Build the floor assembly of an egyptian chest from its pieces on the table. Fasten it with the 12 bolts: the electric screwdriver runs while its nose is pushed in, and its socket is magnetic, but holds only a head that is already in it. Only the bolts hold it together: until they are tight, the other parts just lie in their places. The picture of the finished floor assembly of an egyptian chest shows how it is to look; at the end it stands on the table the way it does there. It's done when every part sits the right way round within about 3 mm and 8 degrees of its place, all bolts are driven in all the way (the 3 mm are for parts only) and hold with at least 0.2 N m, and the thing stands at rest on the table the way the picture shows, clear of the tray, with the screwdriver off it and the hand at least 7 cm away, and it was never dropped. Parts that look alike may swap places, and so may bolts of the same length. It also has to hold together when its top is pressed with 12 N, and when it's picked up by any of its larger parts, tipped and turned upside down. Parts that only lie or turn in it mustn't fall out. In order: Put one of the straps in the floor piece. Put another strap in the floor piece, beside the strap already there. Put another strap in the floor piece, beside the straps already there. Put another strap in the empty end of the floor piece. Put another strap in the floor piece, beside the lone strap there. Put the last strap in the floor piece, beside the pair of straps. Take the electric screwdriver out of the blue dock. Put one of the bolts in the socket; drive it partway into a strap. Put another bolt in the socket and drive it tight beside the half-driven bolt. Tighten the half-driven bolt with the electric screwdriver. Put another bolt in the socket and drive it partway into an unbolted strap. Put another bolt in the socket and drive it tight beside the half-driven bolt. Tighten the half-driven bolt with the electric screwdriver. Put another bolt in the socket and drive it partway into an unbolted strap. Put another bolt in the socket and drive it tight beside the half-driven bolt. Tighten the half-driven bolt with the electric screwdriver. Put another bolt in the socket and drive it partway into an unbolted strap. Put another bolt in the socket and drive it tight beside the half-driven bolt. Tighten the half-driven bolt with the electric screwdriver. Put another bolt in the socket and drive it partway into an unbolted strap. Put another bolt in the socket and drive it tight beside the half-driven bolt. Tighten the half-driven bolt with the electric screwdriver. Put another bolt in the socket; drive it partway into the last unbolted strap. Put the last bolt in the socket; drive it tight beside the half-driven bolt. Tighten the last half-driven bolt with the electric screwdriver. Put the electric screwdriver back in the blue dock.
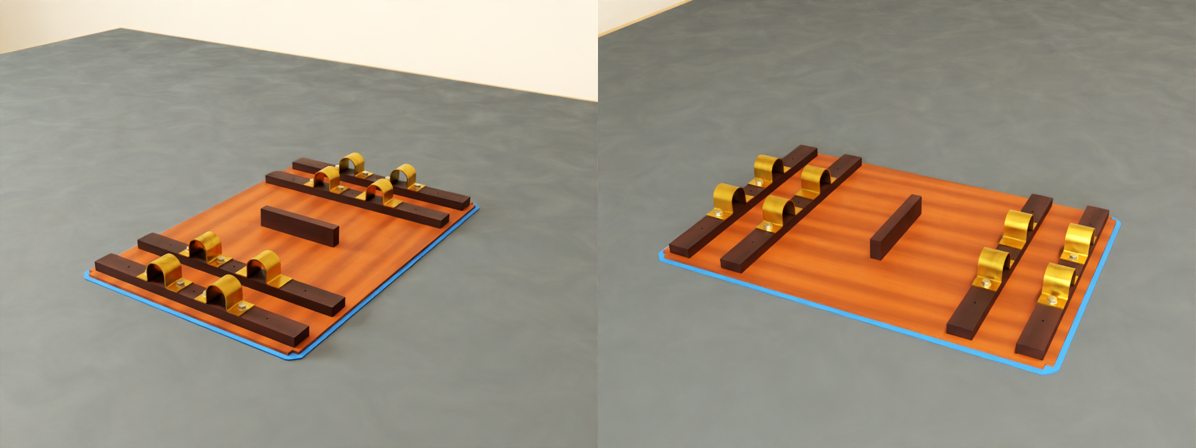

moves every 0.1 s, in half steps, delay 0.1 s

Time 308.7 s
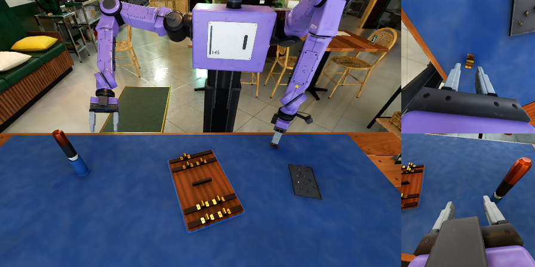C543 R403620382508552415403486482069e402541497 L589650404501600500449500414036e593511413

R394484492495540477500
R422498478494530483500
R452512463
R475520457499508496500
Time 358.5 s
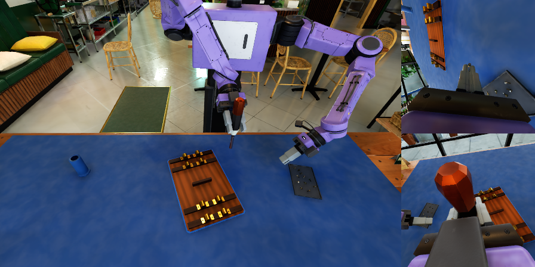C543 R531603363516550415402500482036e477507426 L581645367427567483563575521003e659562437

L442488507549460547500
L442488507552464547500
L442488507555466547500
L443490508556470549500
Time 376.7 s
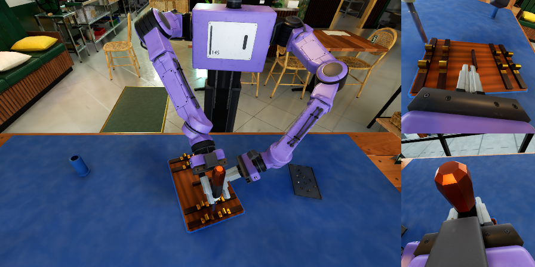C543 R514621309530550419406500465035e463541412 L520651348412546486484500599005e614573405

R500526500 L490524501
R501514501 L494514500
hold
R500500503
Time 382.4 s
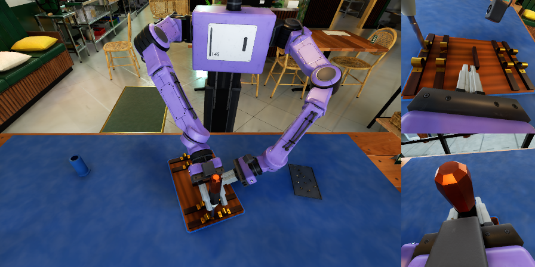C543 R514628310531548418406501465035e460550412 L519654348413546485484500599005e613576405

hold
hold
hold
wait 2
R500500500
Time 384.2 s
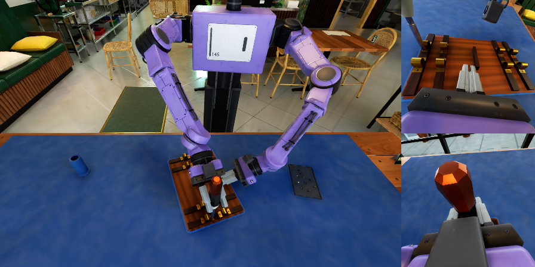C543 R514628309531548418406501465035e462550411 L518655348413546485484500599005e613576405

hold
hold
R499502501
R499504501
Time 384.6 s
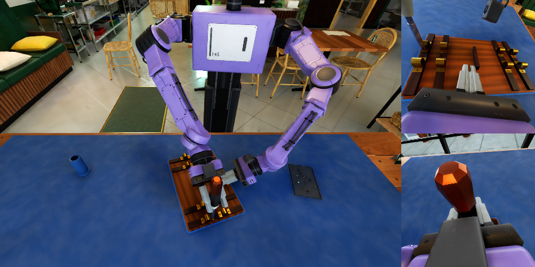C543 R514628309531548418406501465035e462550411 L518655348413546485484500599005e613576405

R499506501
R500506503
R501502504
R503502506
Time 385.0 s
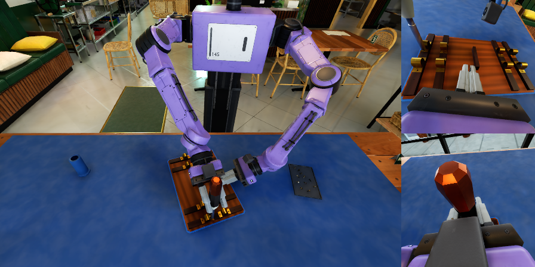C543 R514629309531548418406501465035e462551411 L518654348413546485484500599005e613576405

R503502506
R503502506
R503502506
hold
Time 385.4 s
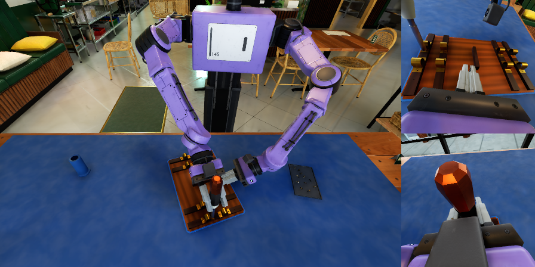C543 R514629310531548418406501465035e461551411 L518655348413546485484500599005e613576405

hold
R500500503
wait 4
R499500499
R497500494
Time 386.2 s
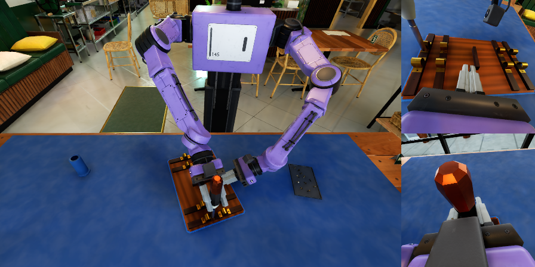C543 R514629310531548418406501465035e461551411 L518655348413546485484500599005e613576405

hold
R496500496
R494500497499500501500
hold
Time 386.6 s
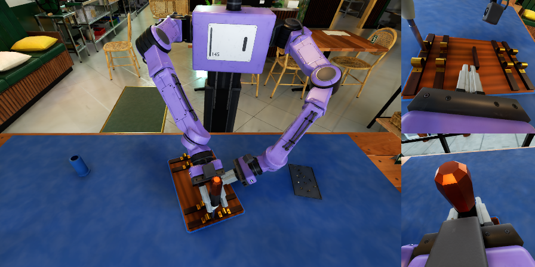C543 R514629309531549418406502465035e462551411 L519654348413546485483500599005e613576405

hold
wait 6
R499500501
R503500503
R506500506
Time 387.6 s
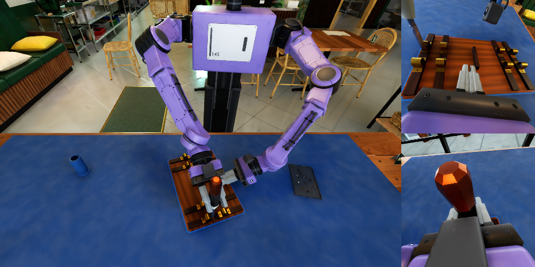C543 R514629309531548418406502465035e461551411 L519654348413546485484500599005e613576405

hold
R506502506
R506502506
hold
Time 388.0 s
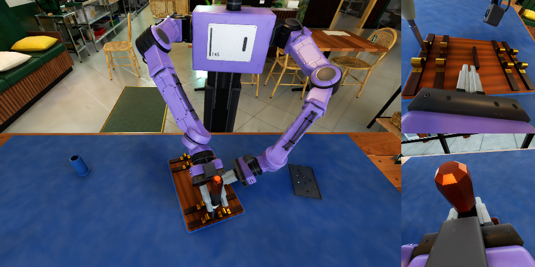C543 R514629310530548417406500465035e462550411 L518655348413546485484500599005e613576405

hold
hold
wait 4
R501502501
R500502500
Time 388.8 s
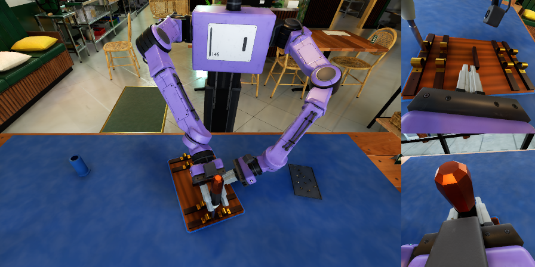C543 R515629310530547417406499465035e462550411 L518655348413546485484500599005e613576405

R499504499 L500500500
R499508499 L500504500
R499510499 L500506500
R500512500 L500508500
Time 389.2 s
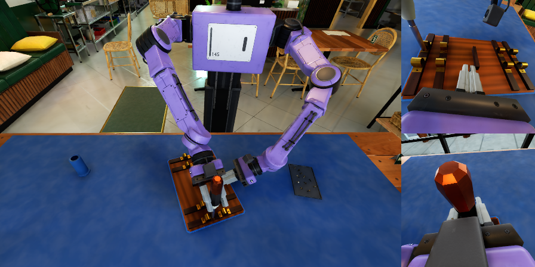C543 R514629310531548418406500465035e462551411 L518655348413546485484500599005e612577405

L501508499
L501508499
R500508500 L501508499
L500508500
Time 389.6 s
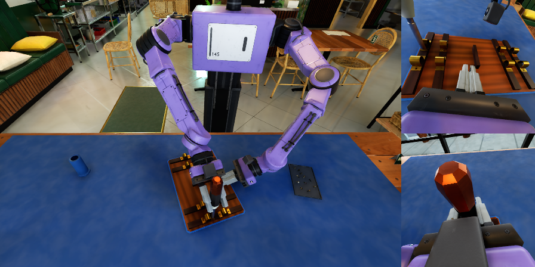C543 R514630310531548418406500465035e462551411 L519656348413546485484500599005e612578405

hold
L499504499
R500504500
R500500500 L500504497
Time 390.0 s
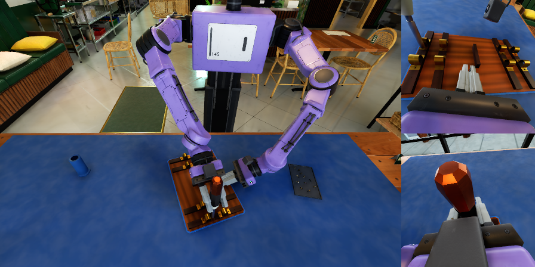C543 R514630310531548418406501465035e462551411 L518657348413546485484500599005e612578405

R500498500
R500498500
R500498500 L500502500
hold
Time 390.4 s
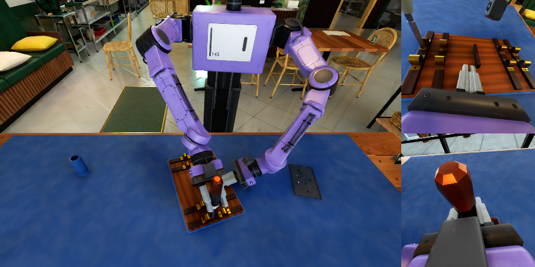C543 R514629310531548418406501465035e462551411 L518657348412546485484500599005e612578405

hold
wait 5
L500504500
L500506500
hold
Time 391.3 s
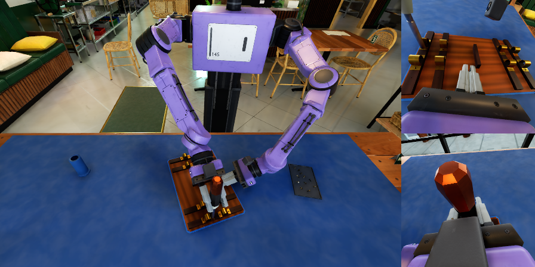C543 R514629309531548418406501465035e462551411 L518657348412546485484500599005e611578405

L501508501
L500500500500500500500
hold
hold
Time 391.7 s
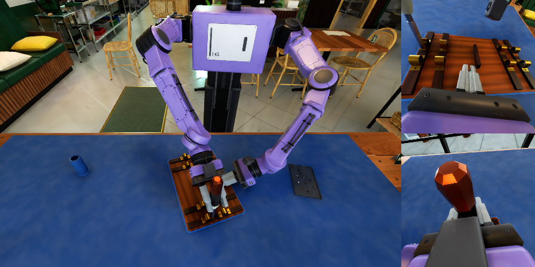C543 R514629309531548418406501465035e462551411 L518657348412546485484500599005e612579405

hold
hold
hold
hold
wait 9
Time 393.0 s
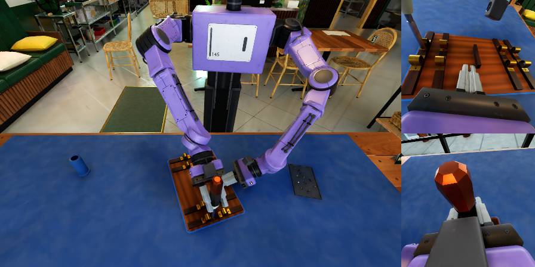C543 R514629309531548418406501465035e462551411 L518657348412546485484500599005e612578405

hold
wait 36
R500496500 L501500501
R500492500
R500484500
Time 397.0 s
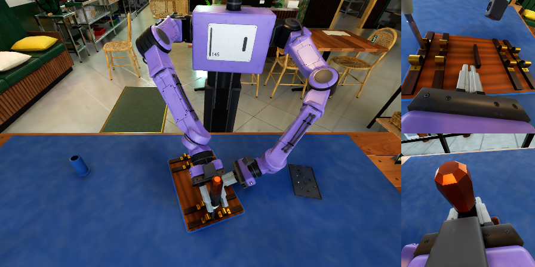C543 R514629309531548418406501465035e462550411 L518657348412546485484500599005e612578405

R500470503
R500456503
R500444503
R500432500
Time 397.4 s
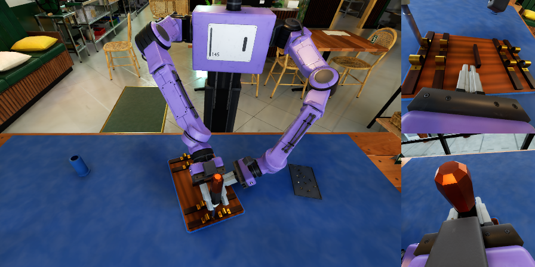C543 R514625310531548418406501465035e462545412 L519657348412546485484500599005e612578405

R503422503
R506420514500502500500 L503496500
R512428538500504500500 L510484501
R519444565501506501500 L518470502
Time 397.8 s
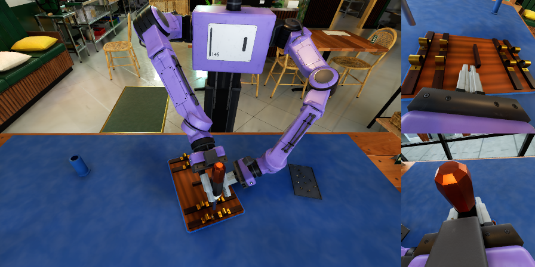C543 R515612311531548418406501466035e463533414 L519657348412546486484500599005e612578405

R530464594501508501500 L527454504499500499500
R539478613501510501500e522428531 L540448506494502494505
R543488623501512501500 L554452506487506487500
R544492628501512501500 L572466505478512477500
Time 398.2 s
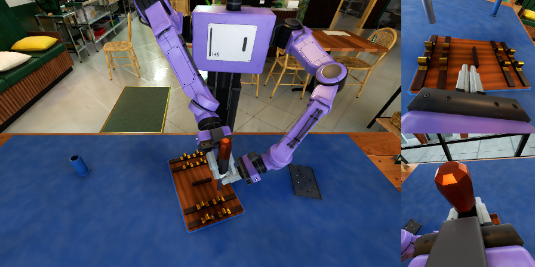C543 R520606326527549417405501470035e466520420 L524650348413547485484502599009e620570405

R544492630501512501500 L592482505468518464500
R543494632501512501500 L607494504461526454500
R540494623501512501500 L617504502457532447500
R533494608500512500500e546468524 L623506502457536444500
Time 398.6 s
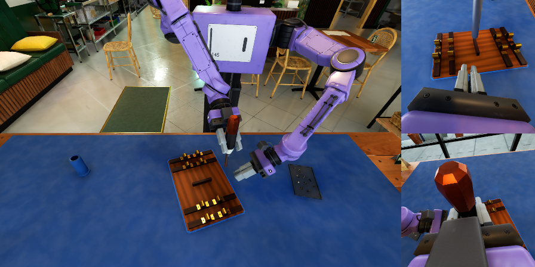C543 R527604348520549415403500477035e474510426 L540647349423561483497523597009e627556406

R525494582 L626506500457538442500
R519496557500506500500 L629504497459540442500
R511498531 L630504495464544440500
L632504494468546439500
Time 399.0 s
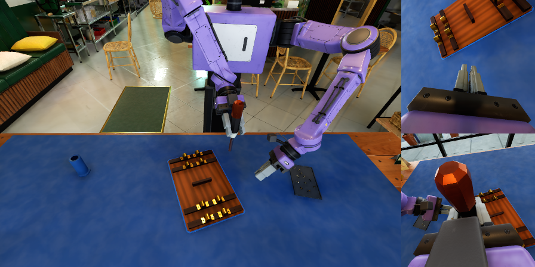C543 R531604362516549414402500482035e479507429 L561647349442579481529542586009e628541408

L632504497471548439500
L630504498475550438500
L630502498478552438500e463444505
L632500497481552438500
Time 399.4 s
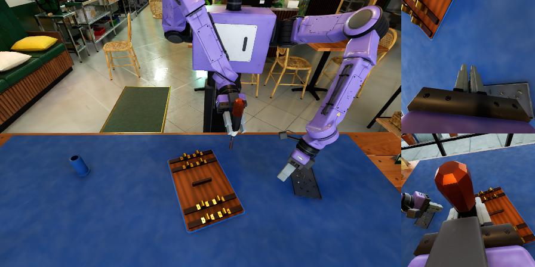C543 R531604363516549414402500482035e479507429 L583648349467592479565538566009e623530409

L632498497486552438500
L626500500491550439500
L612506500493546445500
L588516498496536456500
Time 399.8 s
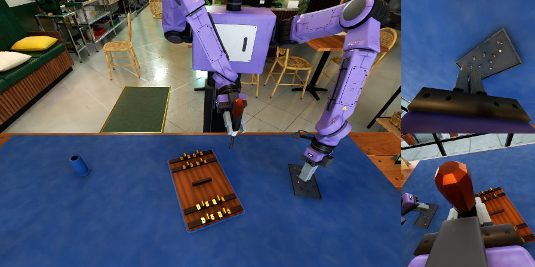C543 R531604363516549414402500482035e479507429 L602648348490597477588519543009e618525410

L557528498499524470500
L530536499
L513534499
L506524500
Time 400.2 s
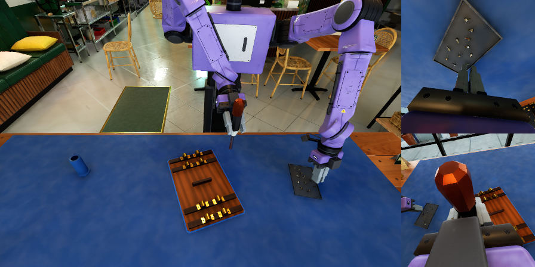C543 R531604363516549415402500482035e479507429 L614653348506597477596501527009e612528407

L501512501
hold
hold
hold
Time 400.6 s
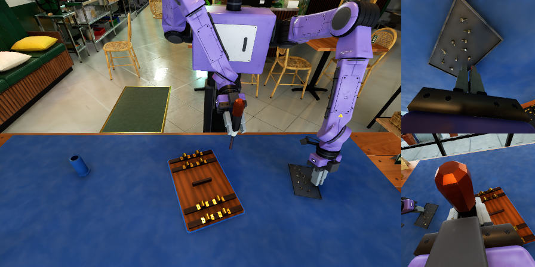C543 R531604363516549414402500482035e479507429 L615655348506597477596500527009e611529406

hold
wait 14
L500500500499502499500
L497502503499506499500
L493504507500510500500
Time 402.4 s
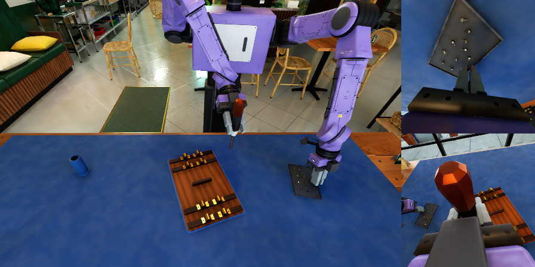C543 R531604363516549414402500482035e479507429 L614655348507597476597500526009e611529406

L491504508500512500500
L493506507
L496508504
L499510501
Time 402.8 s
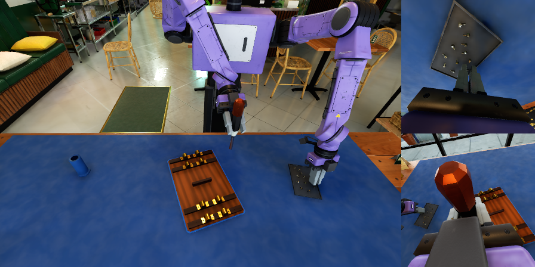C543 R531604363516549414402500482035e479507429 L613656349505597476598500521009e611529406

L500510500
L501510501
L500508503
hold
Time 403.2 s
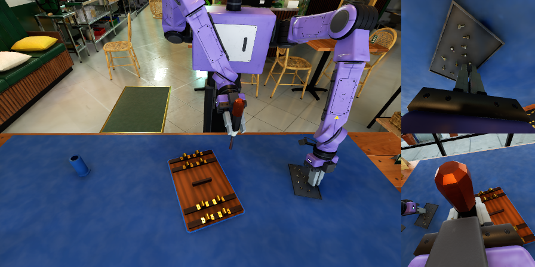C543 R531604363516549414402500482035e479507429 L613658349505597476598500521009e611531405

hold
hold
L500500500500500500497
hold
L500498500500500500505
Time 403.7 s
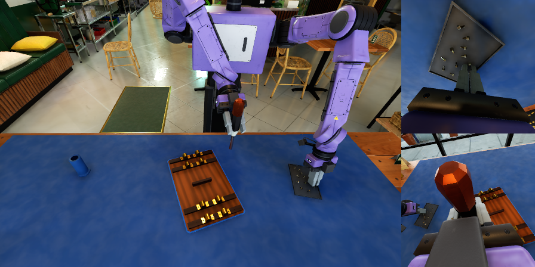C543 R531604363516549414402500482035e479507429 L613658349505597476598500521002e611531405

hold
hold
hold
hold
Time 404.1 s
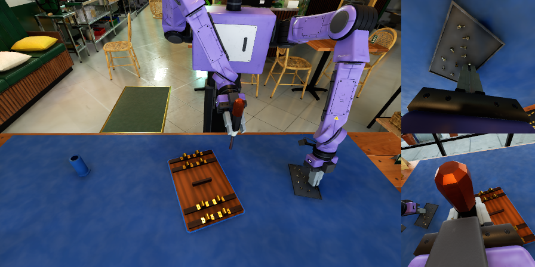C543 R531604363516549414402500482035e479507429 L613658349505597476598500521005e611531405

L500500503
L499500504
L497500506
hold
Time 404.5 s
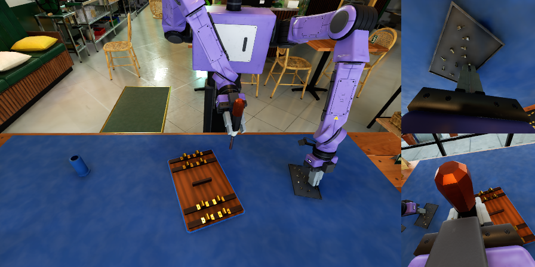C543 R531604363516549414402500482035e479507429 L613658350505597476598500521005e610531405

L499498504
L499500504
L500502503
L500504503
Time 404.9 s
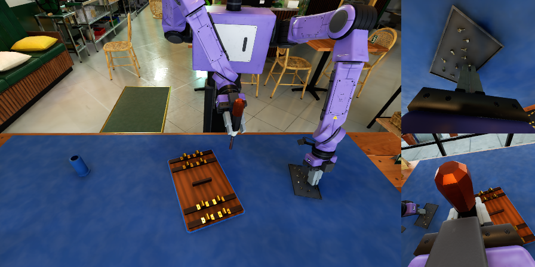C543 R531604363516549414402500482035e479507429 L613658350505597476598500521005e610530405

L501506501
L501508501
L500500500
hold
